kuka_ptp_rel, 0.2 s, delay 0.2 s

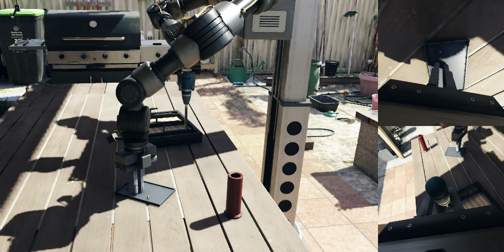R joints 71 11 -111 118 -19 -30 -102, 323 128 215, 1 77 -64, 100 -1 0, 36. L joints 61 50 -101 59 -52 1 -127, 485 530 21, 0 0 -100, -74 -68 0, 10. Torso joints 852. Base. Camera 407 1458 543, -7 -94 -34, -100 7 2

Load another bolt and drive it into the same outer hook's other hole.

R: PTP_REL {A1 -0.57, A2 0.39, A3 -0.21, A4 -0.18, A5 0.54, A6 0.07, A7 -1.01}
R: GRIP(26.5)
L: PTP_REL {A1 1.37, A2 1.47, A3 0.44, A4 3.21, A5 -1.56, A6 -1.25, A7 1.13}
L: GRIP(10.0)
